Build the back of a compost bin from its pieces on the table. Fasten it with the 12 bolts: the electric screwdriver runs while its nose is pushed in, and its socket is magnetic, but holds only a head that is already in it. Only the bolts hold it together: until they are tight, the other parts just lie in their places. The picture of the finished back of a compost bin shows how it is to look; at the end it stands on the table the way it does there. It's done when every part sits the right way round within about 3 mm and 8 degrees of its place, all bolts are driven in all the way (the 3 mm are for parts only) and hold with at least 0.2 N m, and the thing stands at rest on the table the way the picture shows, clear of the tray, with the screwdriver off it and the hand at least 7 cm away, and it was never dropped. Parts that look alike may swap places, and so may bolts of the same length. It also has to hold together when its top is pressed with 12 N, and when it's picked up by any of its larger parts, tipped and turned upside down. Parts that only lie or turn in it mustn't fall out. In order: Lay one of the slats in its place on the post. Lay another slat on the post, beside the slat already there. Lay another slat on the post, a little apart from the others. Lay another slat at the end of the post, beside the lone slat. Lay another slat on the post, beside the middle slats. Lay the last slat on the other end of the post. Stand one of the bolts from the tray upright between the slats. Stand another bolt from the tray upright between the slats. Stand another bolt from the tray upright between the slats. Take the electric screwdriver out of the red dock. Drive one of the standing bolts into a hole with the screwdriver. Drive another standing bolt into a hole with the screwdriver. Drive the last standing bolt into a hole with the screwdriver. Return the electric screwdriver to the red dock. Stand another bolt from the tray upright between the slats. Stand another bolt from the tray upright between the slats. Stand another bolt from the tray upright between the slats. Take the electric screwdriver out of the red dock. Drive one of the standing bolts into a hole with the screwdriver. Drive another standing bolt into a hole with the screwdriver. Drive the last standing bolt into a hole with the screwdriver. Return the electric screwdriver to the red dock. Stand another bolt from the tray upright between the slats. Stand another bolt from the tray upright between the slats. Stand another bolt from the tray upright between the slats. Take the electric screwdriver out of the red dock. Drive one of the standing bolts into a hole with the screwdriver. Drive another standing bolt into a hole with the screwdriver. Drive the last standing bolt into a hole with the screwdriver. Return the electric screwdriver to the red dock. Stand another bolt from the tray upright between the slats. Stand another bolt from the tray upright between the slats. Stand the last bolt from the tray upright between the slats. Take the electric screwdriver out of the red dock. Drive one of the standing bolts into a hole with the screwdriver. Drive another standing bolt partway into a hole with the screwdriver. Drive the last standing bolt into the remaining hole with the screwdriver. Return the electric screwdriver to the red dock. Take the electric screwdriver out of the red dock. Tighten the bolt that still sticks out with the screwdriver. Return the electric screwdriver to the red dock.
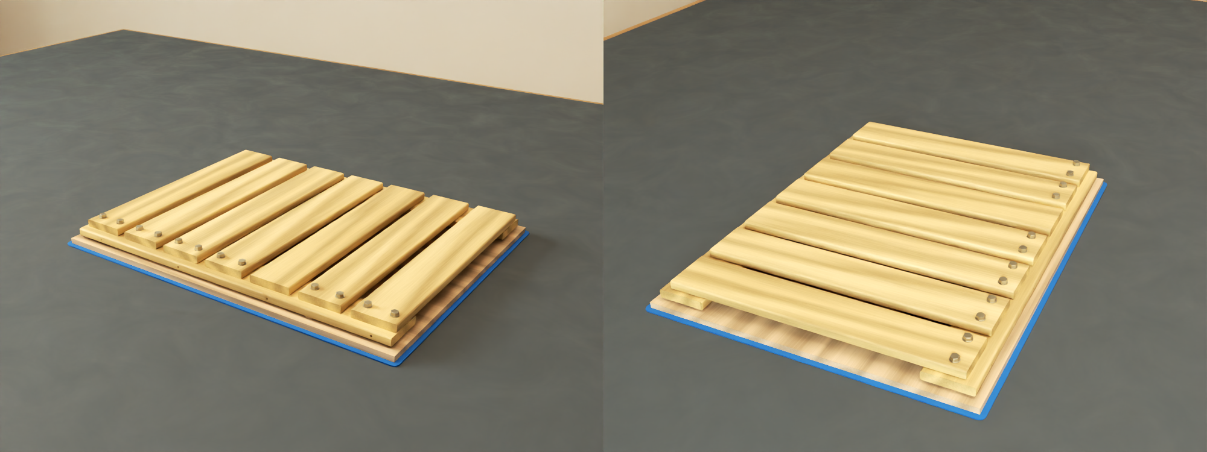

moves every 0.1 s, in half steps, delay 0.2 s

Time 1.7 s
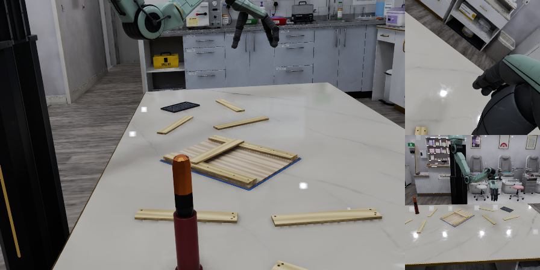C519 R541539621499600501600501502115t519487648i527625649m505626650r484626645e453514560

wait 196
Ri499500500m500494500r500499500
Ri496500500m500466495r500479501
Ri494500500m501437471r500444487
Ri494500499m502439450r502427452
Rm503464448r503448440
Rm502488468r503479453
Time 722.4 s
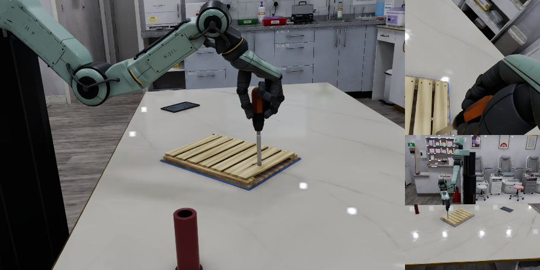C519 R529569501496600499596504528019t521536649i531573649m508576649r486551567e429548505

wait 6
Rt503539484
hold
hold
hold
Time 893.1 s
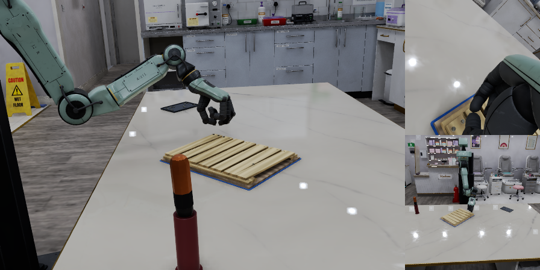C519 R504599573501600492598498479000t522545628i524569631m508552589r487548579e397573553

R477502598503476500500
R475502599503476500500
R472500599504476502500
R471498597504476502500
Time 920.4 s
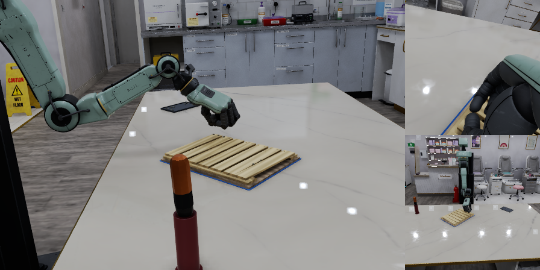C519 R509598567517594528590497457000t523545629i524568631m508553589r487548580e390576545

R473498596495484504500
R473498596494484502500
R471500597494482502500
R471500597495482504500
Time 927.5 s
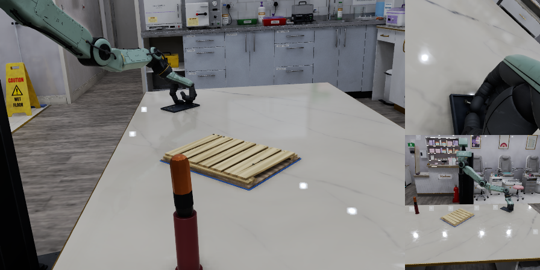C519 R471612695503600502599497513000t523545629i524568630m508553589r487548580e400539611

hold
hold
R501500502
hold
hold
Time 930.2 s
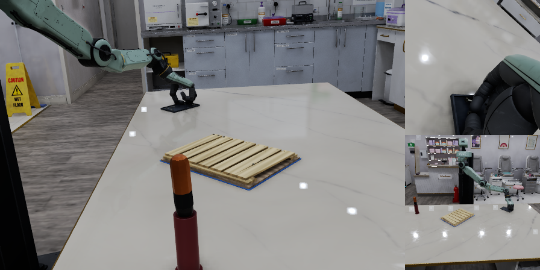C519 R471612696503600502599497513000t522545629i524568630m508553589r487548580e400540611

hold
Rt500502500i500498501
Rt500504500i500496500
Rt500504500i501495500
Rt500504500
R499502498t500501499i500499499
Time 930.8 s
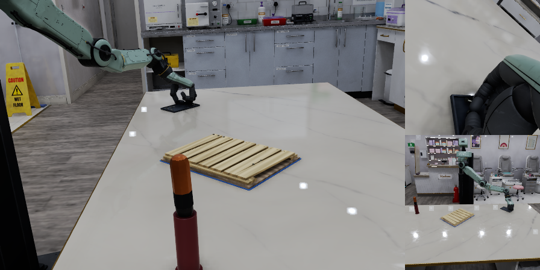C519 R472612696503600502599497513000t522548628i525565630m508553589r487549580e400540611

R499500498t500502499i500498499m500500496r500500497
R500496500r500500496
R500488500
R500486500m500500496r500500497
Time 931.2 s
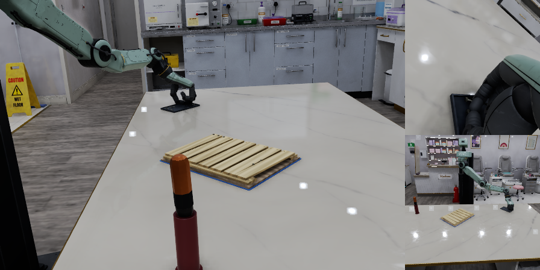C519 R471612696502600502599497513000t522548628i525564630m508553586r487549577e400540611

R500488500i500498499r500500497
R500492500m500500496r500500497
Rr500501497
Rt501502499
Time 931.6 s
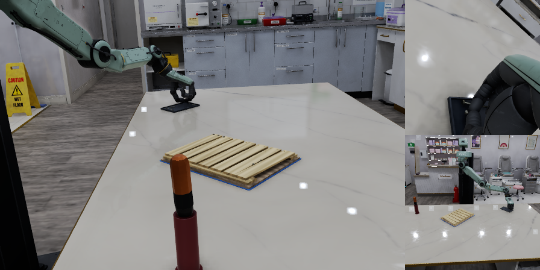C519 R471609696503600502599497513000t522548628i525564630m508553582r487549573e400541611

Rm500500499r500501499
hold
hold
Rt500502499
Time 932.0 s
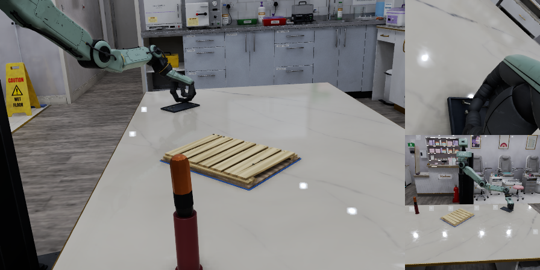C519 R471609696502600502599497513000t522548628i525564630m508553580r487550571e400541611

hold
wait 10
R500498500
R499488498
R499476496
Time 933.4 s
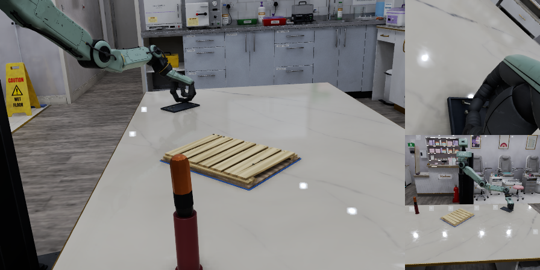C519 R471609696502600502599497513000t522548628i525564630m508553580r487550571e400541611

R505472476501504502500
R512476453503508500500
R518482431506510501500
R523486415506512501500
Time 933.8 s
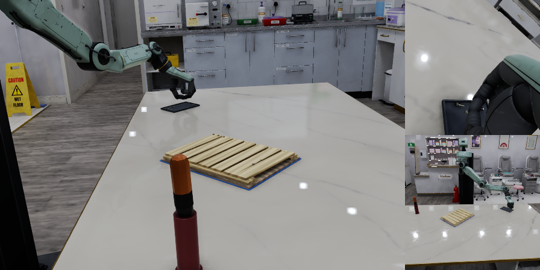C519 R472604692502600503599497511000t522548628i525564630m508553580r487550571e399547606

R527488404506512501500
R528488401506512501500
R528488401506514501500
R528490401506514501500
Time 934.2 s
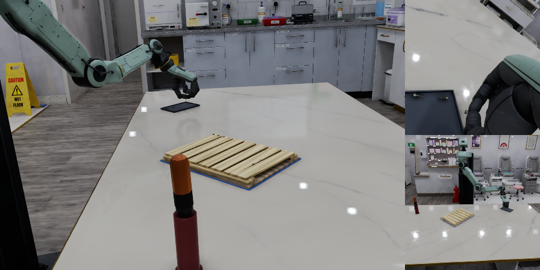C519 R477601673503600508600497503000t522548628i525564630m508553580r487550571e398559591

R527494399506514501500
R528496398506514501500i500497498
R528496401504514499500
R526498402506514498500
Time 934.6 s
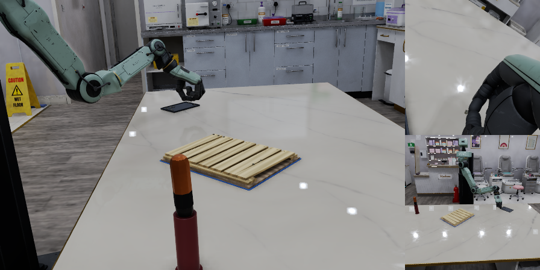C519 R483599651504599513600497492000t522548628i525564630m508553580r487550571e396567577

R526500402506514498500
R526500402506514498500
R526500405504514499500
R526502405506514501500
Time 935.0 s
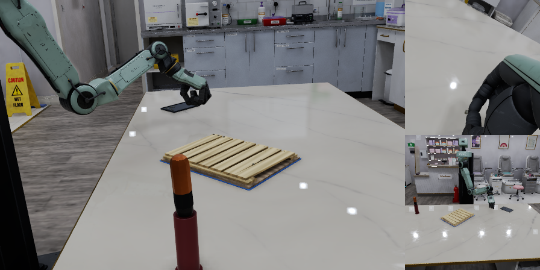C519 R489598630506598517598497481000t522548628i525564630m508553580r487550571e393572566

R526502405507514500500
R526498402506514498500
R526498402505514496500
R527502404505514496500
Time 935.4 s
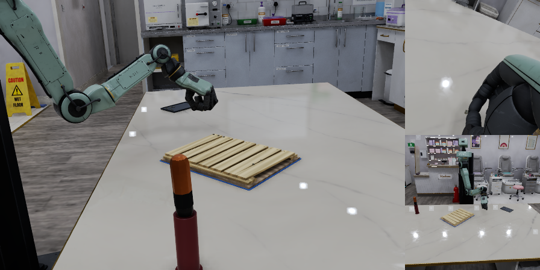C519 R495598608509597522596498471000t522548628i525564630m508553580r487550571e391575557

R527504404506514498500
R526500402506514498500
R525500401505514496500
R526500402505514496500
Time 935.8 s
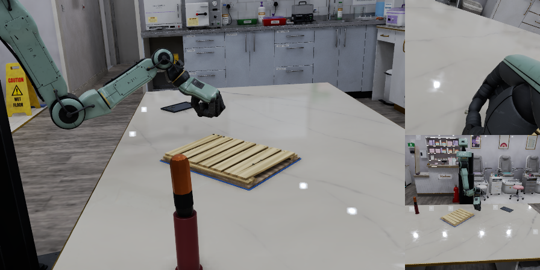C519 R501598587513596526592498461000t522548628i525564630m508553580r487550571e389577549

R528500401505514496500
R528502398505514496500
R528502401505514496500
R529500403505514496500
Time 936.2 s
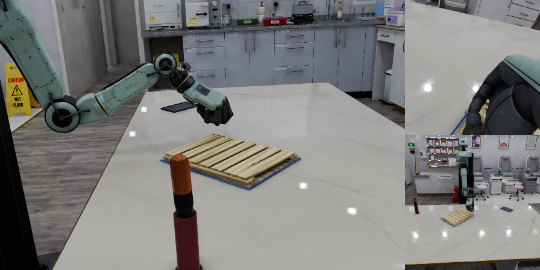C519 R508598564518594529587498452000t522548628i525564630m508553580r487550571e390577544

R527500404505514496500
R526500405505514494500
R526502405505516494500
R526504405505516496500
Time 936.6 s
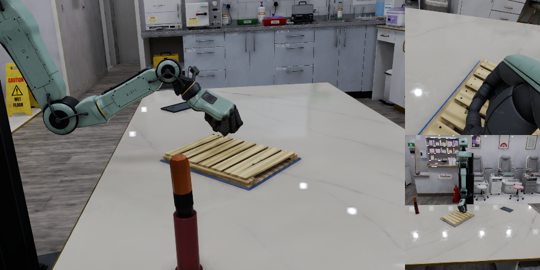C519 R514598543523592531582498443000t522548628i525564630m508553580r487550571e392576538

R525506403505514496500
R525508403504514495500
R523510405504514495500
R523508407504514495500
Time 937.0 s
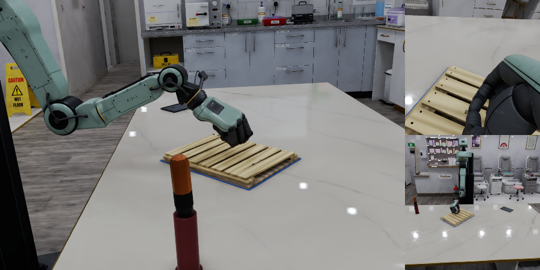C519 R520599521530590532575499434000t522548628i525564630m508553580r487550571e397574532

R519504425502512496500
R511504449500508497500
R505502474500504497500
R501500492
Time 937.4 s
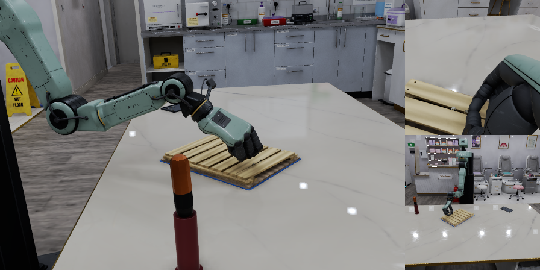C519 R525601502535588532569499428000t522548628i525564630m508553580r487550571e400572527

hold
hold
hold
hold
R500500500
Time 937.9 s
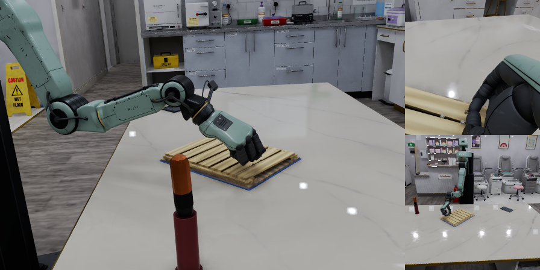C519 R525601500537588532568498427000t522548628i525564630m508553580r487550571e400572527

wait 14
R505504506
R512512513
R519518518
R521520521
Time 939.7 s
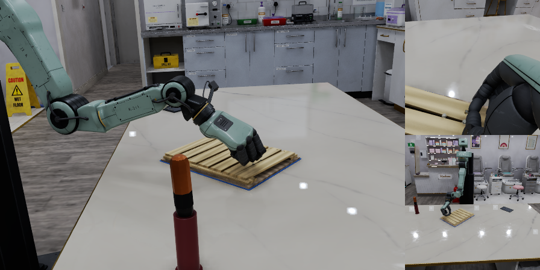C519 R527602502536588532568498427000t522548628i525564630m508553580r487550571e401572527

R517516519
R508512511
R502508503
hold
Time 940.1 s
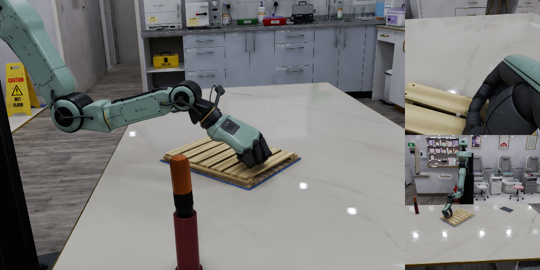C519 R530606505536588532568498427000t522548628i525564630m508553580r487550571e403571528

R498500501
hold
hold
R500500500
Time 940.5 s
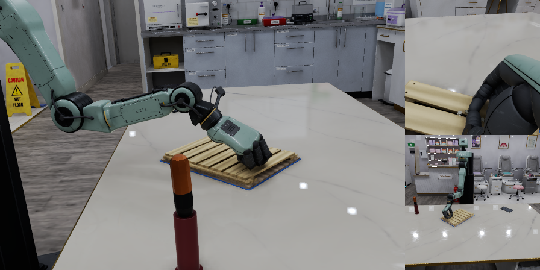C519 R530606506536588532568498427000t522548628i525564630m508553580r487550571e403571528

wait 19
Rt500501500i500498499
Ri500499500
Rt500499500i500501500
hold
Rt500498500
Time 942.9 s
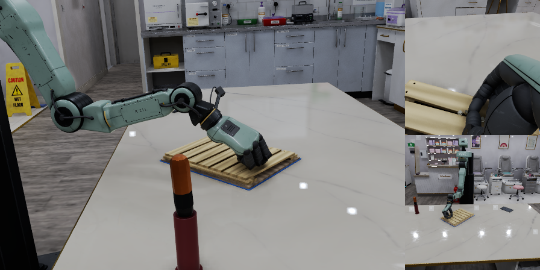C519 R530606506536588532568498427000t522548629i525564630m508553580r487550571e403571528

Rt500497500i499503500m500500502r500500502
Rr500499503
Ri500503500m500498504r500499505
Rm500498505r500499505
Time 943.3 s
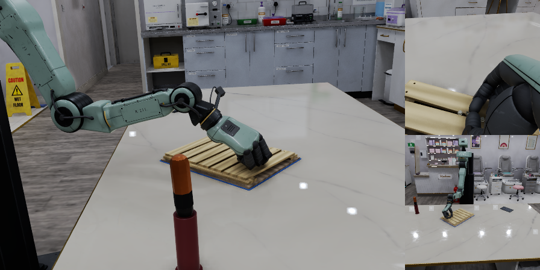C519 R530606506536588532568498427000t522545628i525566630m508553582r487549573e403571528

Rr500500504
Rm499501505r500500503
R499494498
R496486498
